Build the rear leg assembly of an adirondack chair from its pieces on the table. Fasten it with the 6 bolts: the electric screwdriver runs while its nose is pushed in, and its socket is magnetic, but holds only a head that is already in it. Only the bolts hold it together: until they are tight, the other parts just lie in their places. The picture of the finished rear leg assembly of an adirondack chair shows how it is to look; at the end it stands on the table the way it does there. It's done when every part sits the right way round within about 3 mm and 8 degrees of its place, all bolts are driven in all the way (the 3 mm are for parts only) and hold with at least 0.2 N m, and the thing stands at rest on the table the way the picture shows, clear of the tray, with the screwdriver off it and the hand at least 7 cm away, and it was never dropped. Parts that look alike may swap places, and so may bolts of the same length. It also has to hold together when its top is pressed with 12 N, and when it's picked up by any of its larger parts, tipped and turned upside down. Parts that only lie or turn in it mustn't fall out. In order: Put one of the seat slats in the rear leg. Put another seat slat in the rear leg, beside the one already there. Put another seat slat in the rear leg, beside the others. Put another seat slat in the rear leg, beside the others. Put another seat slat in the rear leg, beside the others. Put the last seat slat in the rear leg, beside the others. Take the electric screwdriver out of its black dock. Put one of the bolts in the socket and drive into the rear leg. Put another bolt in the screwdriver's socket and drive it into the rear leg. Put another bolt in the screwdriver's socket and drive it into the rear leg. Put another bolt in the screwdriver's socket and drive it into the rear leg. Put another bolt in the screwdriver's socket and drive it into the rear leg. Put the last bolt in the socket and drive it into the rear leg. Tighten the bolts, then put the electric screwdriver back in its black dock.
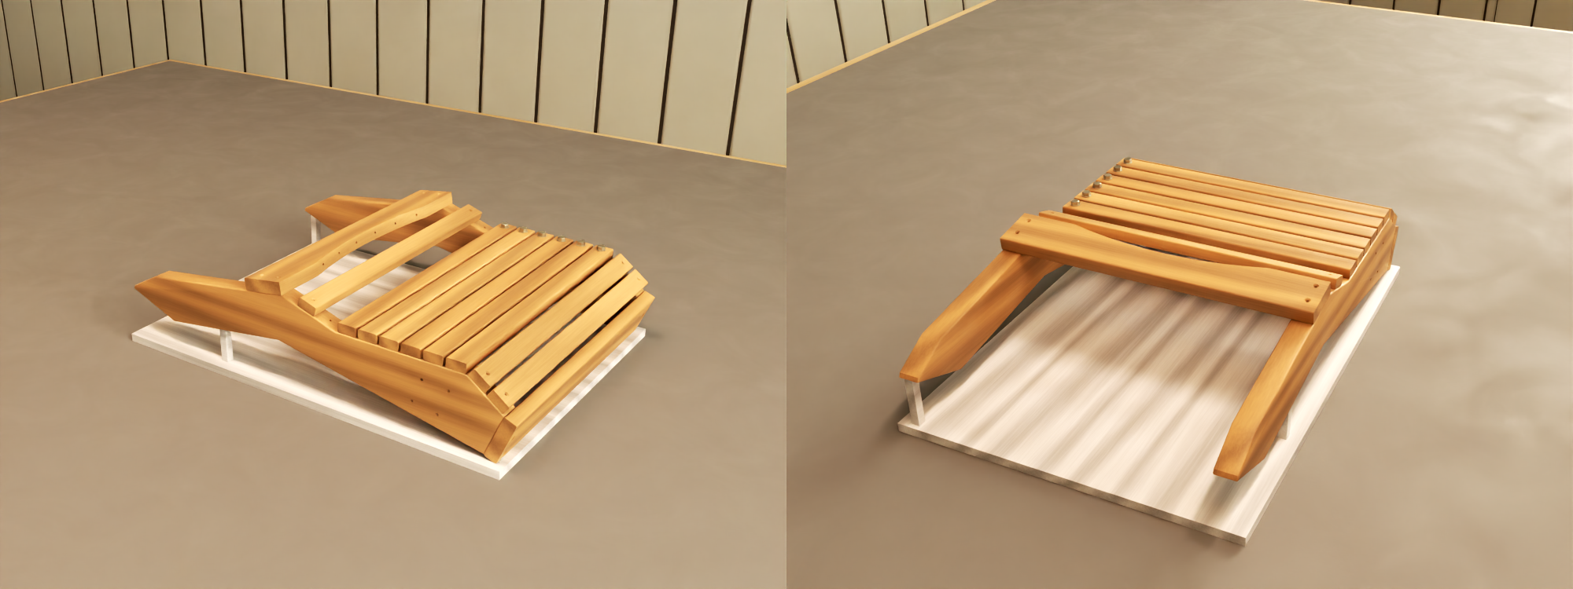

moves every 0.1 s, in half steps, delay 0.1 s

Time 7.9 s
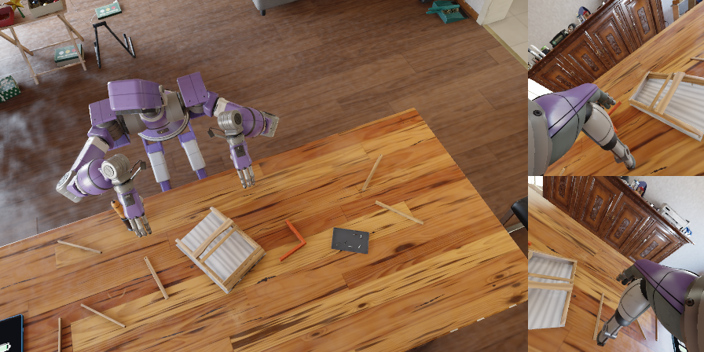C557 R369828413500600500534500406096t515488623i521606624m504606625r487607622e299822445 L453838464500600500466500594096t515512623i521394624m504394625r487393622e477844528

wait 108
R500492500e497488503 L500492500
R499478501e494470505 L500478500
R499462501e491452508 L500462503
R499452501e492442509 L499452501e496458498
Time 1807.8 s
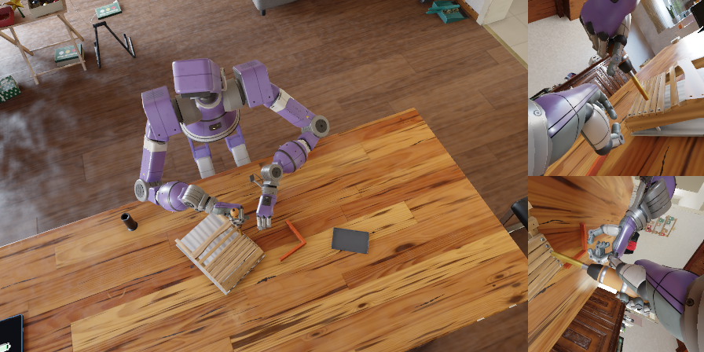C557 R455852410545536419586505550000t566596578i521532575m505528562r489528552e356864465 L470882427492589455516545588002t518466606i518440608m507457574r490460566e528852526

R503512503
hold
hold
hold
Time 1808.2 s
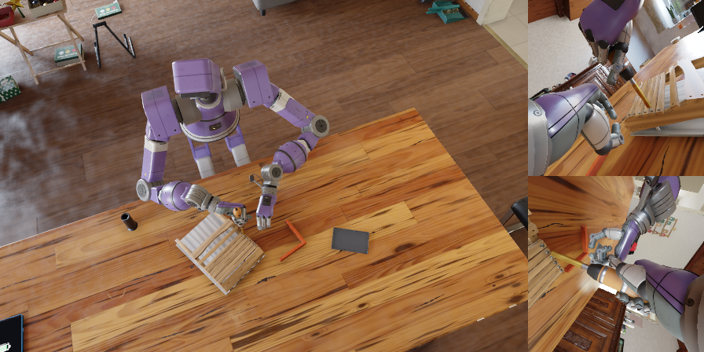C557 R457854411545536419586505551000t566596578i521532575m505528562r489528552e356865466 L470882427492589455516545588002t518466606i518440608m507457574r490460566e528852526

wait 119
R500502500
R500506500
R501508499
R501510499
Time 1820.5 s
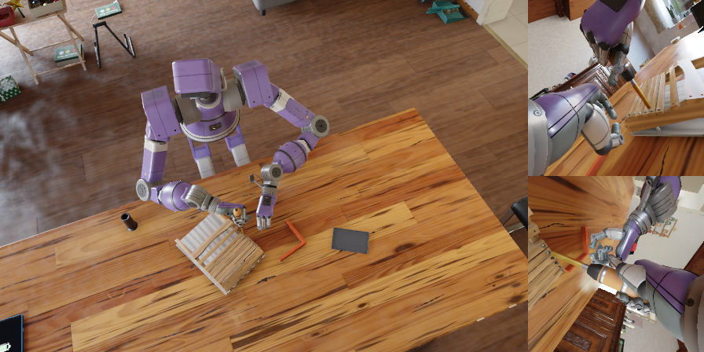C557 R457855411546536419586505551000t566596578i521532575m505528562r489528552e356865466 L470882427492589455516545588002t518466606i518440608m507457574r490460566e528852526

R501508499
hold
R500500500499500501500
hold
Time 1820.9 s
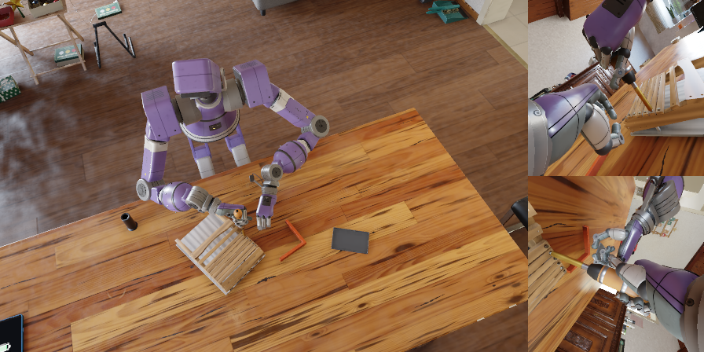C557 R457857411545536419586506551000t566596578i521532575m505528562r489528552e356865467 L470882427492589455516545588002t518466606i518440608m507457574r490460566e528852526

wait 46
R499502501
R500504503
R500504503
R501502501
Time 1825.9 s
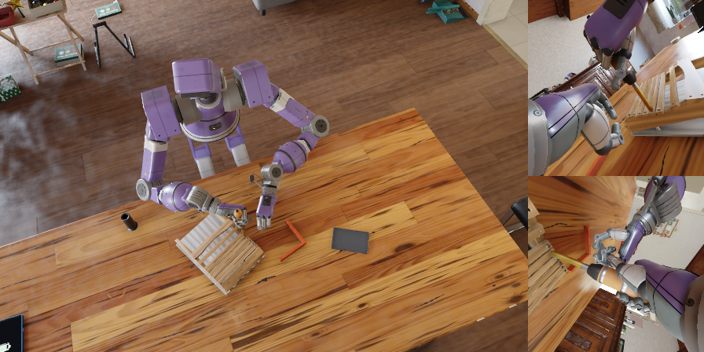C557 R457857411545536418586506551000t566596578i521532575m505528562r489528552e356865467 L470882427492589455516545588002t518466606i518440608m507457574r490460566e528852526

R500504500
hold
hold
R500502500
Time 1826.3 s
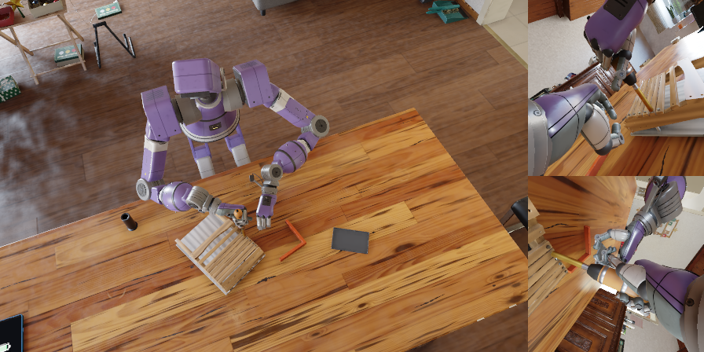C557 R457857411545536418586506551000t566596578i521532575m505528562r489528552e356865467 L470882427492589455516545588002t518466606i518440608m507457574r490460566e528852526

hold
hold
R500500503
R499500501
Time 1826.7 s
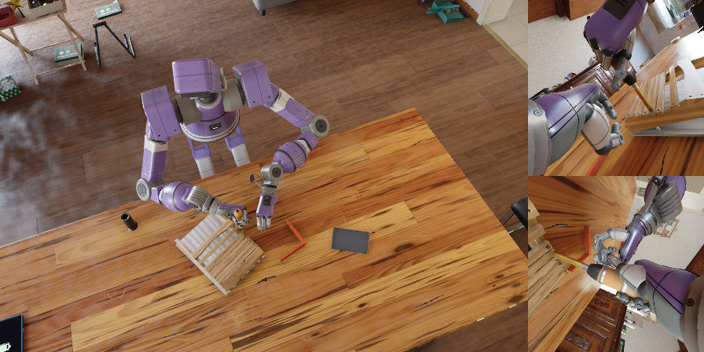C557 R457857411545536418586506551000t566596578i521532575m505528562r489528552e356865467 L470882427492589455516545588002t518466606i518440608m507457574r490460566e528852526

hold
hold
hold
R500500500
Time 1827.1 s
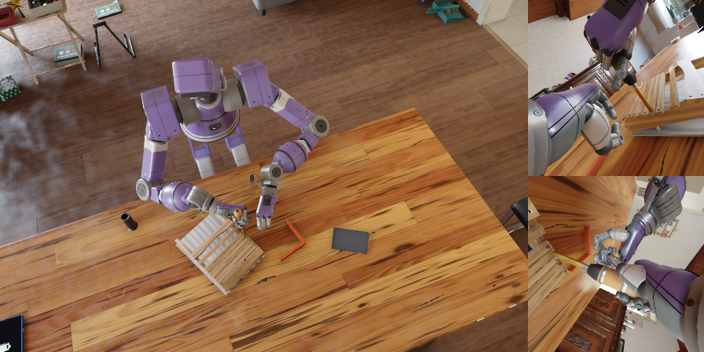C557 R457857411545536418586506551000t566596578i521532575m505528562r489527552e356865467 L470882427492589455516545588002t518466606i518440608m507457574r490460566e528852526

hold
hold
hold
hold
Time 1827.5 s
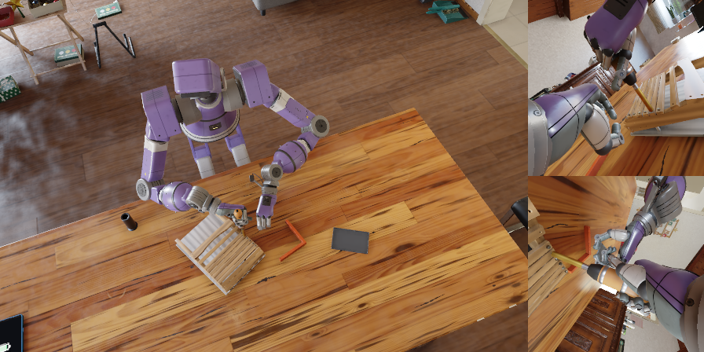C557 R457857411545536418586506551000t566596578i521532575m505528562r489527552e356865467 L470882427492589455516545588002t518466606i518440608m507457574r490460566e528852526

hold
hold
Re450442450
hold
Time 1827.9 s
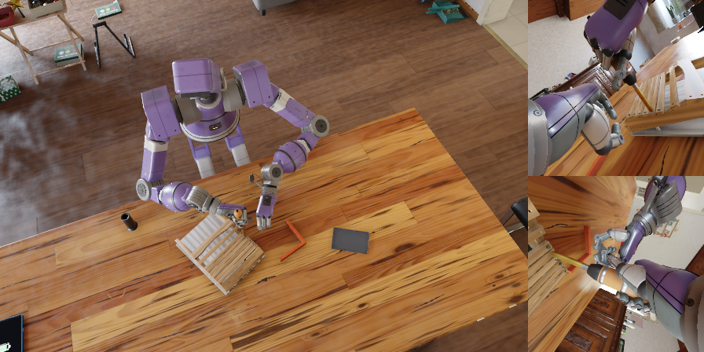C557 R457857411545536418586506551000t566596578i521532575m505528562r489527552e356865467 L470882427492589455516545588002t518466606i518440608m507457574r490460566e528852526

hold
hold
hold
hold
